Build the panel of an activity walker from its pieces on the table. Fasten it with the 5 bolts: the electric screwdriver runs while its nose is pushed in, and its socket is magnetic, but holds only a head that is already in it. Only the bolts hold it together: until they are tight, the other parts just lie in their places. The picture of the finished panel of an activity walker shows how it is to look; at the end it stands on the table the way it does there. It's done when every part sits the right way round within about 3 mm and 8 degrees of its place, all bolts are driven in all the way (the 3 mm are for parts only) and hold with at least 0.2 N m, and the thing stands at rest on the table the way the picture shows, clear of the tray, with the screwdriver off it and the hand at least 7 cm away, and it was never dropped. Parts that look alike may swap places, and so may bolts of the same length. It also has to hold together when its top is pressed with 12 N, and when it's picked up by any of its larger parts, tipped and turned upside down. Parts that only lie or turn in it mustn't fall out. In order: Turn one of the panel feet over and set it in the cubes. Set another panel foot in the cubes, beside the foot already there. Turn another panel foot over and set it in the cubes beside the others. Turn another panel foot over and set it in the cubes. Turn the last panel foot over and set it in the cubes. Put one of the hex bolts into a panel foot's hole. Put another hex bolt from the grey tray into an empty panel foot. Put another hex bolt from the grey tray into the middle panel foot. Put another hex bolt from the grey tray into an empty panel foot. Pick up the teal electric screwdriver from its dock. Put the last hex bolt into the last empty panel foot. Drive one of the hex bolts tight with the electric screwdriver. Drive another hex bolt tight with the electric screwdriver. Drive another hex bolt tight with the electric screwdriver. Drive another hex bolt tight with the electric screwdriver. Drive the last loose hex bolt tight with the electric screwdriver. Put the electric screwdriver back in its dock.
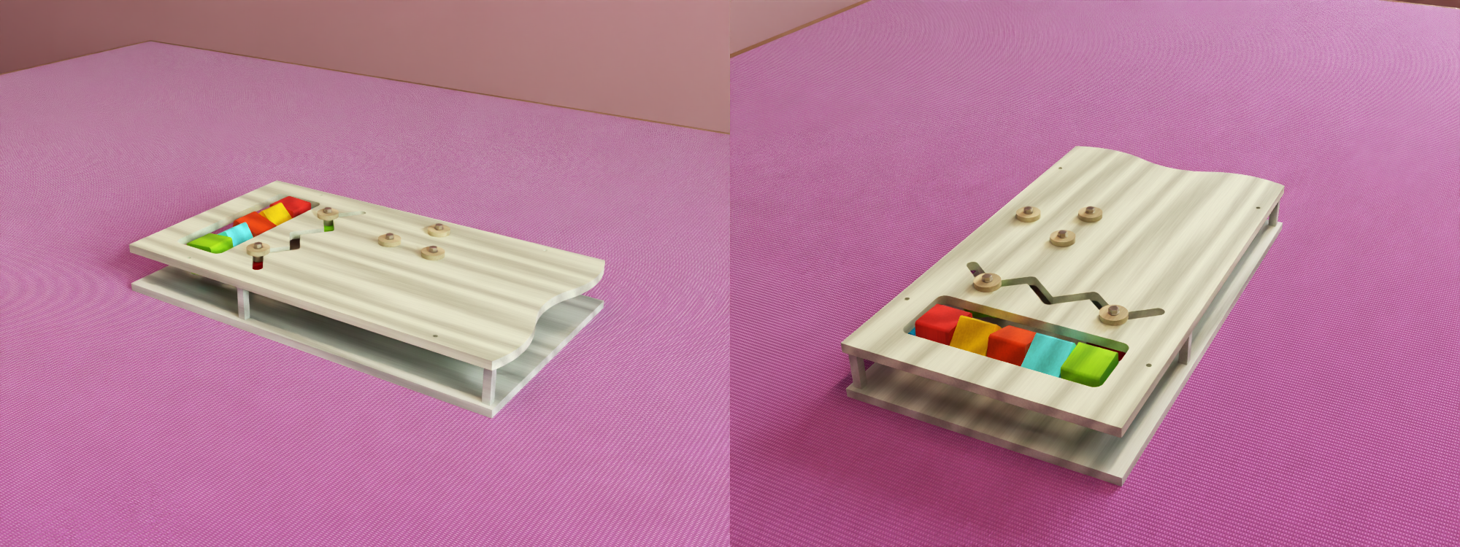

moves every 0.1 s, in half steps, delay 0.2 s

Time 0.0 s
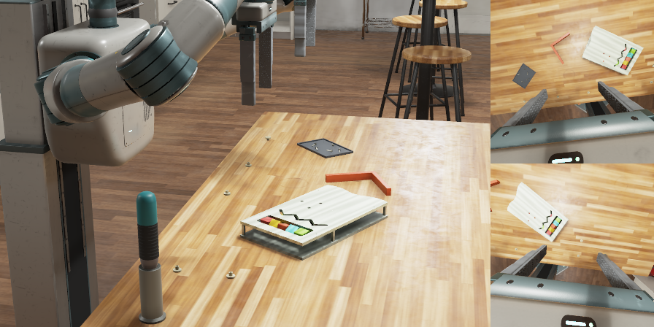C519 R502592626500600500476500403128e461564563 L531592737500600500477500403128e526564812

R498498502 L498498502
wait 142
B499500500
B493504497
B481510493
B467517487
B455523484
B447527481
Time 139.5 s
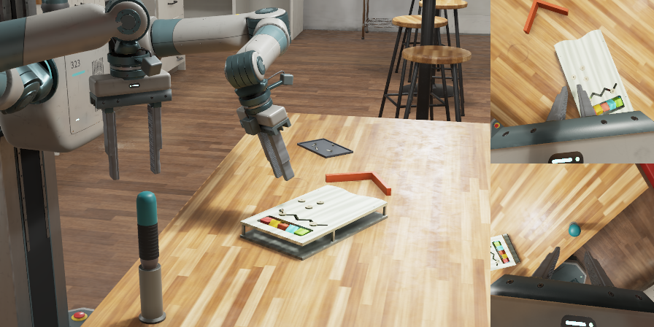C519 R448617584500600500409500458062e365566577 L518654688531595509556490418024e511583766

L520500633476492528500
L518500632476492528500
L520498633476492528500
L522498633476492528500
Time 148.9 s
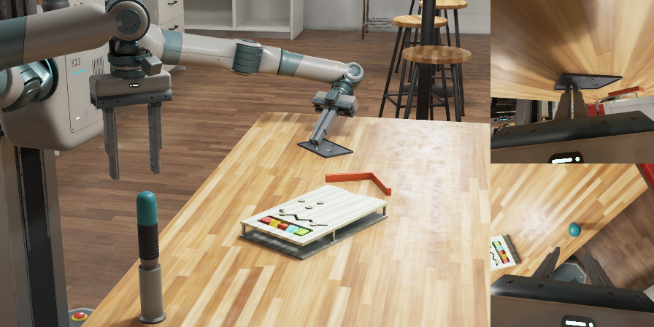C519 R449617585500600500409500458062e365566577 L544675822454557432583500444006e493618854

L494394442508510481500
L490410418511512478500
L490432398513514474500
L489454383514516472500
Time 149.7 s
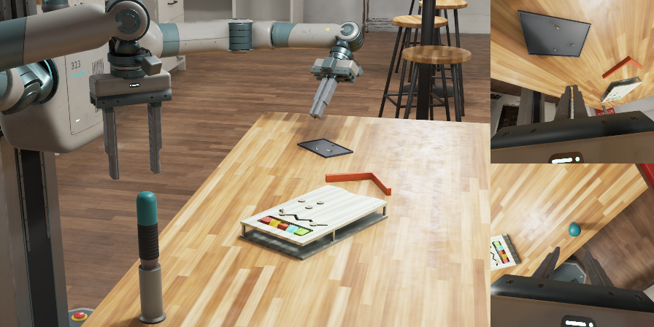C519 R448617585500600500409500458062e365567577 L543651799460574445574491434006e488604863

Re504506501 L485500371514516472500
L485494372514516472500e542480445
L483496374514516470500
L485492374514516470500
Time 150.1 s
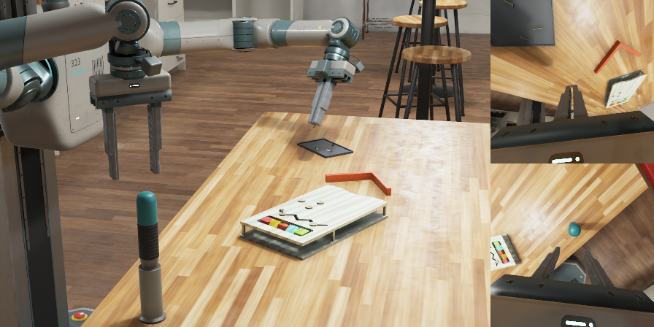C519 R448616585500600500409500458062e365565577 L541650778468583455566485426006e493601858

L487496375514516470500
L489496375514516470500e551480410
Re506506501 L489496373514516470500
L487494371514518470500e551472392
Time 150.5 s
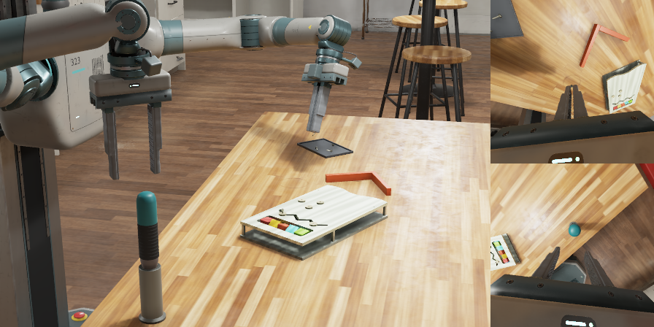C519 R448617585500600500409500458062e365565577 L538650757479591465555482419006e500599847

L488496369514518470500
L488494367514516470500
L488496367514516470500
L488498369515516468500
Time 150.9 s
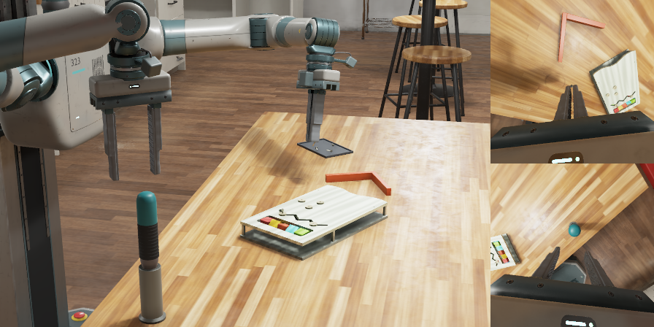C519 R448617584500600500409500458062e365566576 L537649735492596475544481412006e508595830

L489500371515518468500
L487500371515518468500
L487502371514516470500e506472350
L488502369514516470500
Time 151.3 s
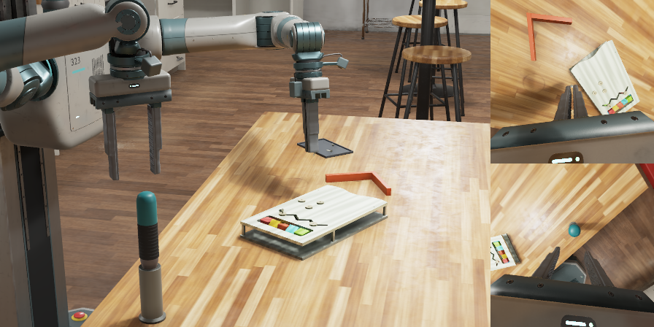C519 R448617584500600500409500458062e365566576 L535649713507598483532482407006e514591808

L490500369514516470500
L491498372515518468500
L487498373515518468500
L485502372515518468500
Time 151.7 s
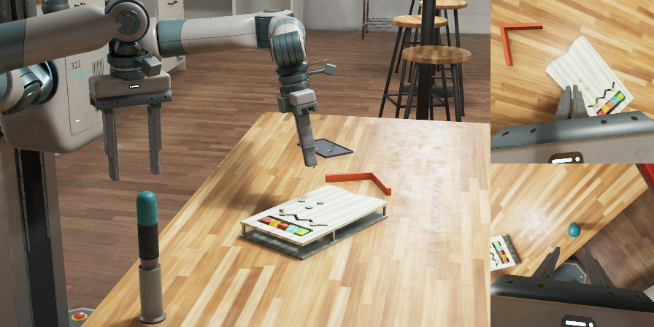C519 R448617584500600500409500458062e365567577 L533650691522597491520486403006e514586783

L484512370512516470500
L486528377511514474500
L487552391508512479500
L490568416505508487500
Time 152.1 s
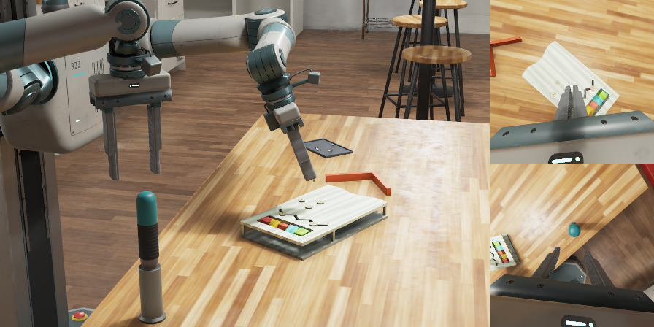C519 R448617584500600500409500458062e366567577 L531650670538593496509493401006e508584757

L496572450502504492500
L500560478
hold
L500516502
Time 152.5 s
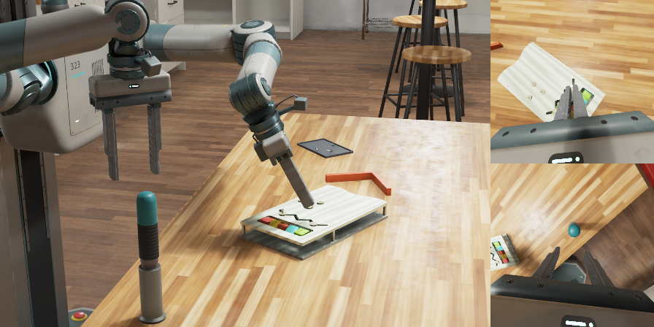C519 R448617584500600500409500458062e366567577 L529660654546589498503497400006e501589740

hold
hold
hold
hold
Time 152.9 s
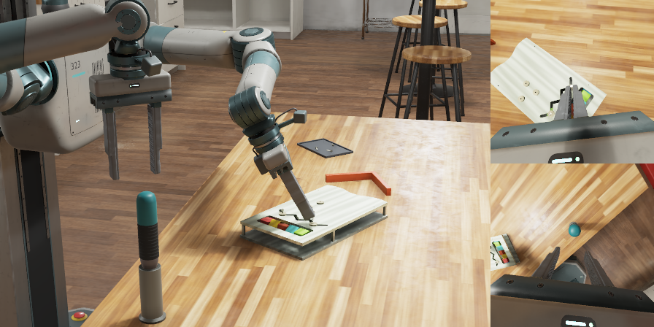C519 R448617584500600500409500458062e366567577 L529665653547588498503496400006e500592739

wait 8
L499500504
L501504506496500499500
L501508506
L499510504
L500508502
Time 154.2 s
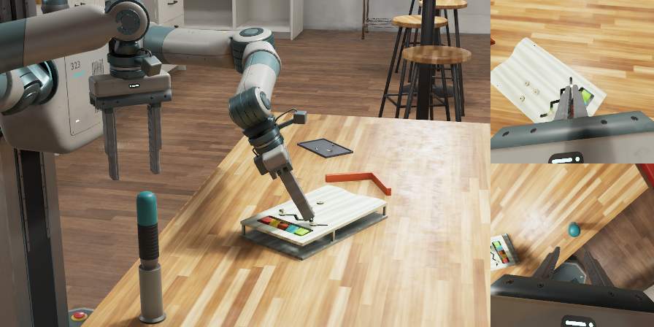C519 R448617584500600500409500458062e366567577 L529665653547589498503496400006e500592739

L502504500498500500500
hold
L503500505
L501500506
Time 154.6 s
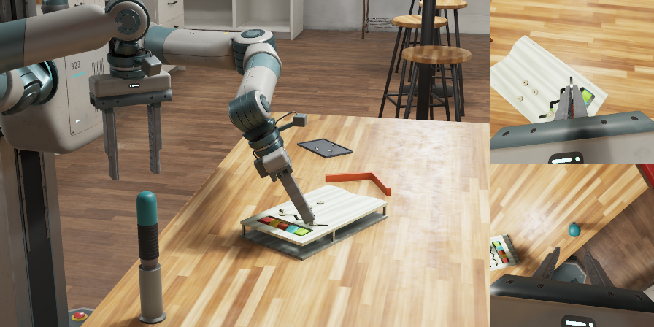C519 R448617584500600500409500458062e366567577 L530667653547588497503495400006e501593740

L496500507
L495500503
L494500501
L496500499
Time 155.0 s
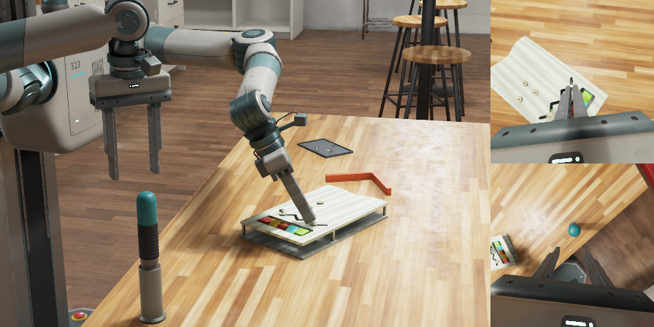C519 R448617584500600500409500458062e366567577 L530667653547588496503494400006e501593741

L498502500
hold
L500502502
L500500502
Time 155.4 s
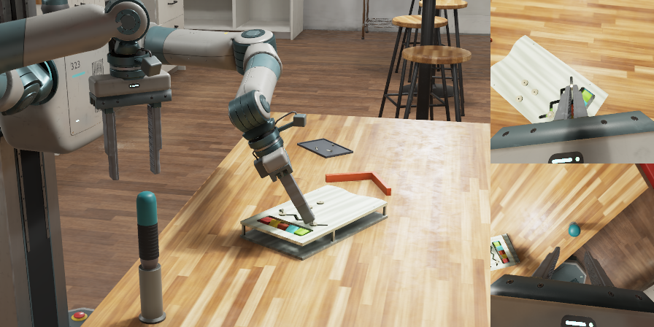C519 R448617584500600500409500458062e366567577 L530667653547588496503494400006e501593740

hold
hold
hold
hold
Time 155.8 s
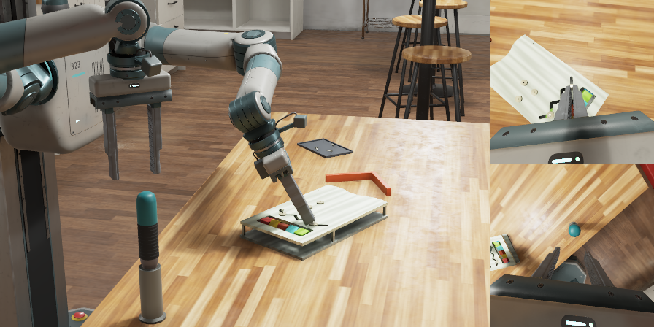C519 R448617584500600500409500458062e366567577 L530668653547588496503494400006e501594740

hold
hold
hold
hold
hold
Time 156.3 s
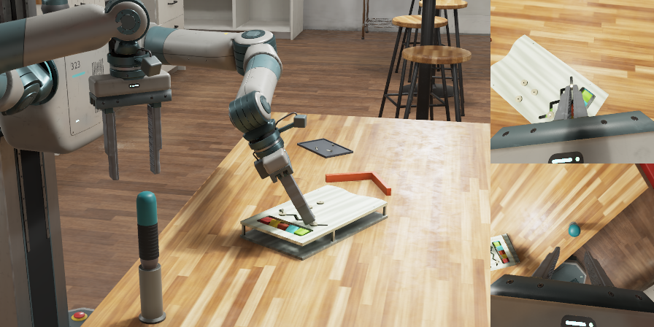C519 R448617584500600500409500458062e366567577 L530668653547588496503494400006e501594740

hold
hold
hold
hold
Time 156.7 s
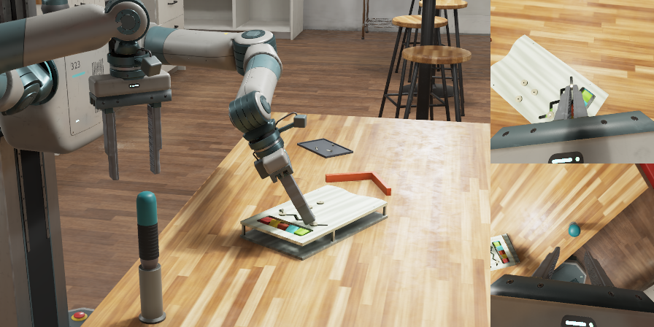C519 R448617584500600500409500458062e366567577 L530668653547588496503494400006e501594740

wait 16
L498500502
hold
L498502502
hold
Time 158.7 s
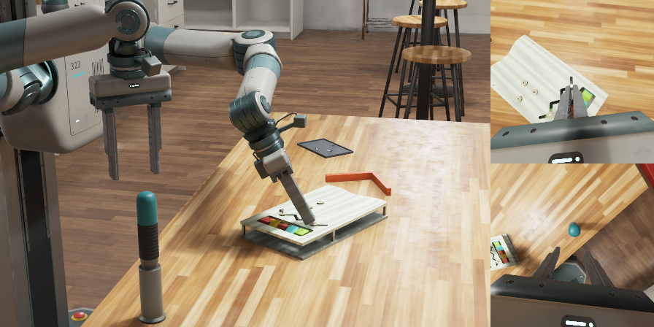C519 R448617584500600500409500458062e366567577 L530668653547588496503494400006e501594740

L500502502
hold
L499500504500500500515
L499498504500500500507
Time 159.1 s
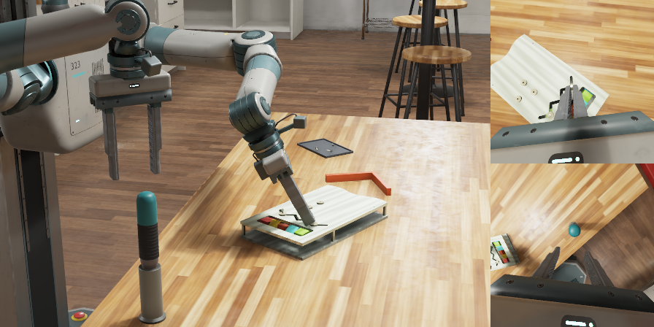C519 R448617584500600500409500458062e366567577 L530668653547588496503494400006e501594740

L499496504
L499476506
L498450510498500502500
L499428536495496505500
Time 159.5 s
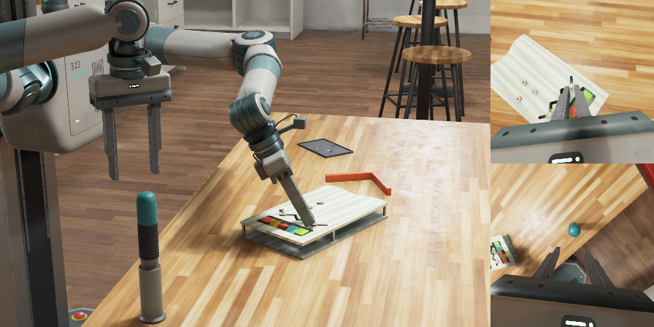C519 R448617584500600500409500458062e366567577 L530668653547588496503494400013e501594740

L500422569492490509500
L506436603485482515500
L510454620480474520508
L510476631476470526500
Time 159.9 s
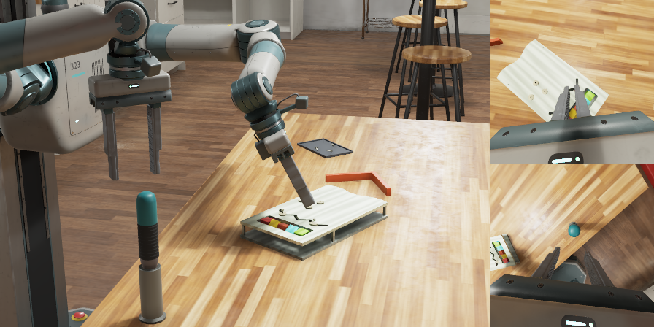C519 R448617584500600500409500458062e366567577 L530658660544589495506492401013e504588746

L509490637474468527500
L509498638474468527500
L511500637474468529500
L513500635474468529500
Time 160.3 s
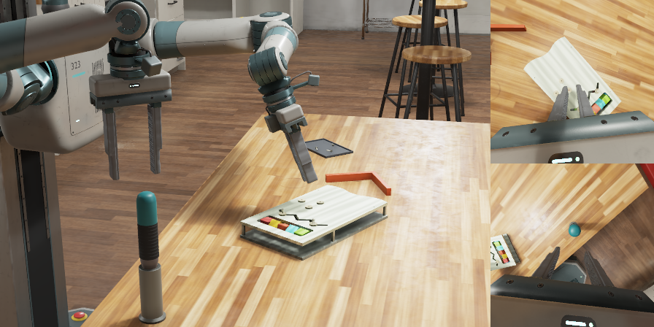C519 R448617584500600500409500458062e366567577 L532654681533594489524480405021e512587770

L514500633474468529500
L513502635476468528500
L513500635476468528500
L511502637476468528500
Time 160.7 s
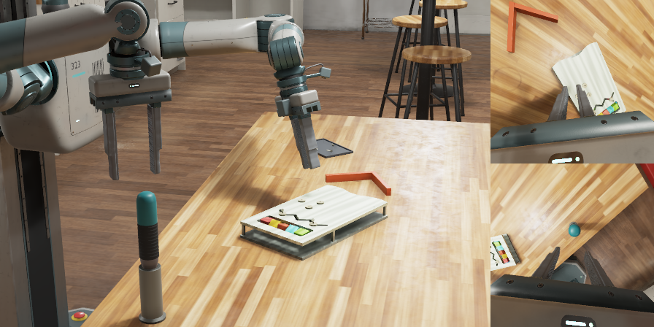C519 R448617584500600500409500458062e365567577 L534654702521595479544472415021e515592798

L511500639474468527500
L509500637474468527500
L509498637474468527500
L511498635474470527500
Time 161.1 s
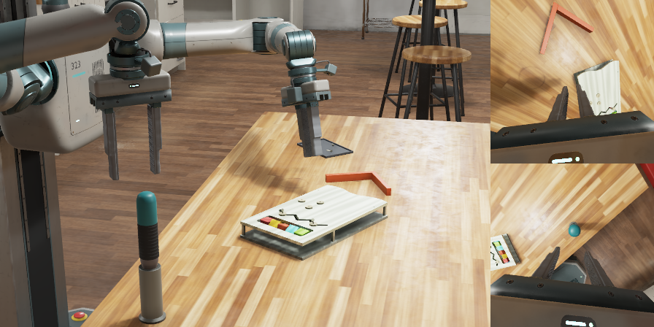C519 R448617584500600500409500458062e365567577 L536654725511594468563469429021e510597825

L516498634474470525500e425516628
L516498634474470525500
L514498633474470525500
L511498635474468525500
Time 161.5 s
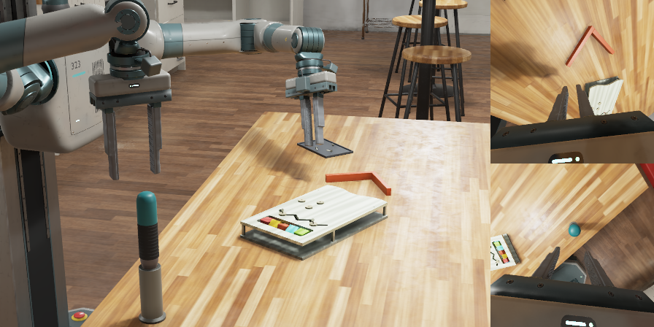C519 R448617584500600500409500458062e365567577 L539654747504590456579470446021e499602849

L513498635474468525500
L511498635476470528500
L511498635474470527500
L512500633474470525500
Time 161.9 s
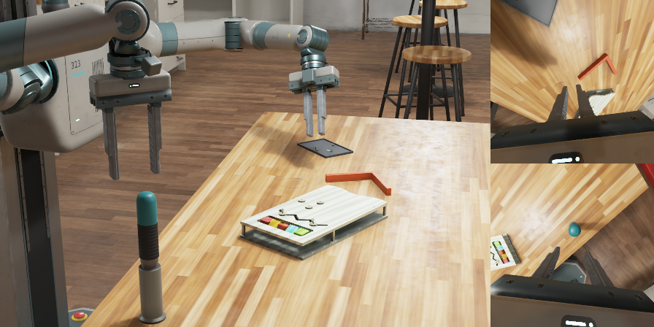C519 R448617585500600500409500458062e365567577 L541654769500583444591477466021e485604867

L510504633474470525500
L508512630476470526500
L508524630477470524500
L509548616480474520500
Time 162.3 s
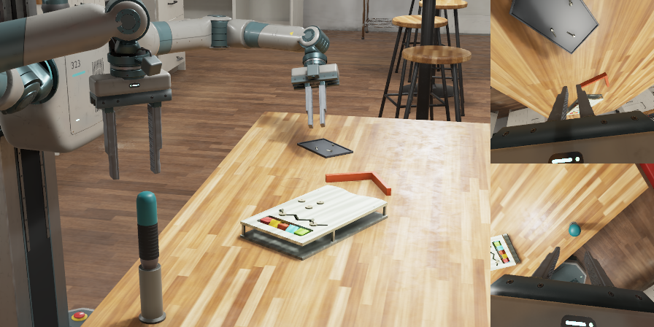C519 R448617585500600500409500458062e366567577 L544654791499573432598488485021e472604879

L507572597485480515500
L505582564490488510500e498514500
L503578533
L502554513
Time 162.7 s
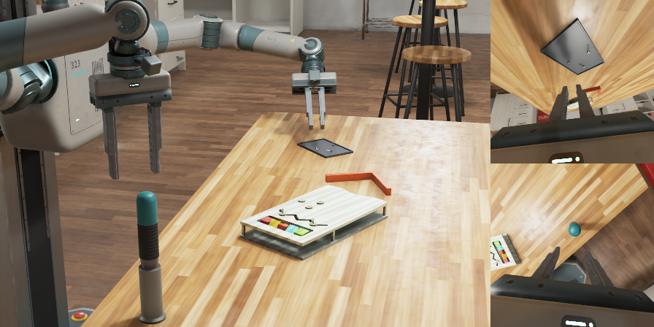C519 R448616585500600500409500458062e366567577 L545663810501565424600498500021e464605884

hold
L498508502
hold
hold
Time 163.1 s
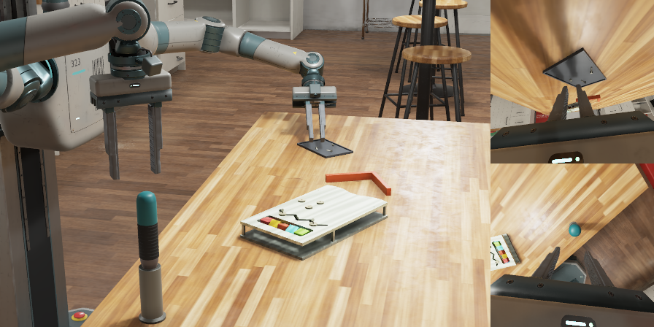C519 R449617585500600500409500458062e366566577 L546672813501564423600500501021e465607883

L498498500
hold
hold
L498498500
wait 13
L498500500500498500500
L501506496502496500500
L501514496502492500492
L501520496
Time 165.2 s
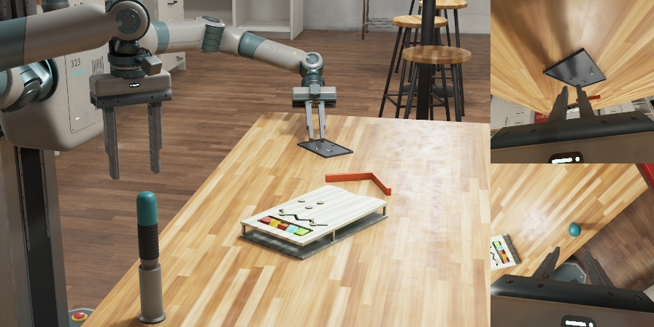C519 R448617585500600500409500458062e366566577 L546672813501564423600500501021e465607883

L500522500500494500500
L500518502
L498512502
hold
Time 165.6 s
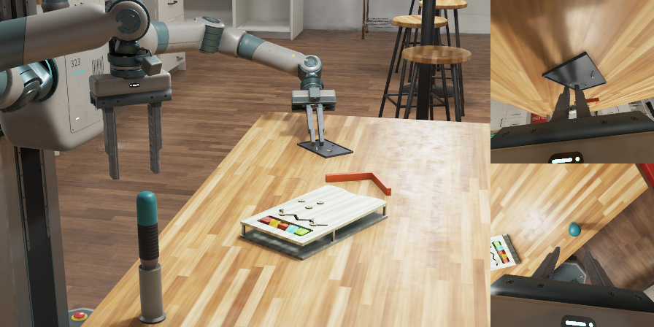C519 R448617585500600500409500458062e366566577 L546675812504565424600500505013e464607883

L498500500
hold
L498500500500500500487
hold
